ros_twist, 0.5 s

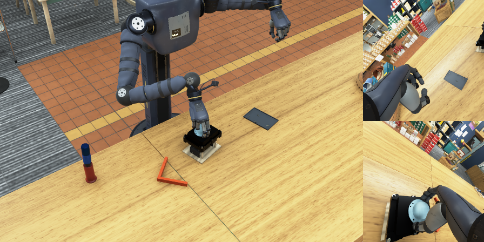R 571 -212 137, 1 0 -100, 94 -33 1, 66, tips 15 5 125, 24 86 125, 6 86 125, -10 40 64, -21 40 58. L 499 272 375, 0 0 -100, -97 25 0, 4, tips 18 -33 107, 18 -61 108, 6 -43 74, -10 -40 66, -21 -39 60. Base. Camera 1607 -1094 1415, -60 44 -67, 60 80 -1

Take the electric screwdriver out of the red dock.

right_twist: {linear: {x: 0.000, y: 0.001, z: 0.065}, angular: {x: 0.00, y: 0.00, z: 0.00}}
right_gripper: {position: 0.064}
right_thumb: {thumb_x: 0.000, thumb_y: 0.000, thumb_z: 0.000}
right_index: {index_x: 0.000, index_y: 0.000, index_z: 0.000}
right_middle: {middle_x: 0.000, middle_y: 0.000, middle_z: 0.000}
right_ring: {ring_x: 0.000, ring_y: 0.000, ring_z: 0.002}
right_little: {little_x: 0.000, little_y: -0.002, little_z: 0.002}
left_twist: {linear: {x: 0.000, y: 0.000, z: 0.000}, angular: {x: 0.00, y: 0.00, z: 0.00}}
left_gripper: {position: 0.003}
left_thumb: {thumb_x: 0.000, thumb_y: 0.000, thumb_z: 0.000}
left_index: {index_x: 0.000, index_y: 0.000, index_z: 0.000}
left_middle: {middle_x: 0.000, middle_y: 0.000, middle_z: 0.000}
left_ring: {ring_x: 0.000, ring_y: 0.000, ring_z: 0.000}
left_little: {little_x: 0.000, little_y: 0.000, little_z: 0.000}
cmd_vel: {linear: {x: 0.000, y: 0.000}, angular: {z: 0.000}}
